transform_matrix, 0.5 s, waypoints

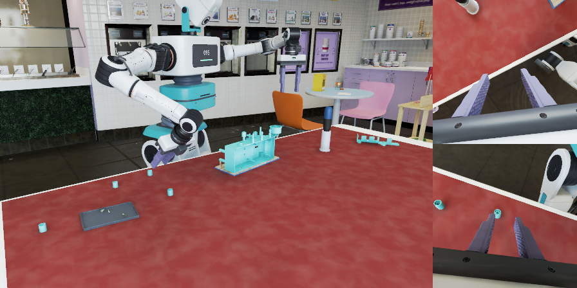R 211 -418 55, -69 13 -72, 18 98 0, 40. L 450 280 259, 0 0 -100, -69 -72 0, 66. Base. Camera 960 -1222 462, -51 81 -30, 85 53 -1
right matrix: -0.703 0.183 -0.687 0.211 0.129 0.983 0.130 -0.418 0.699 0.003 -0.715 0.055; gripper: 0.040
left matrix: 0.724 -0.690 0.003 0.450 -0.690 -0.724 -0.001 0.280 0.003 -0.001 -1.000 0.259; gripper: 0.066
base: 0.000 0.000 0.000

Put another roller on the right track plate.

right matrix: -0.702 0.144 -0.698 0.197 0.103 0.990 0.101 -0.432 0.705 -0.001 -0.709 0.045
left matrix: 0.723 -0.690 0.004 0.450 -0.690 -0.723 -0.001 0.280 0.004 -0.002 -1.000 0.259
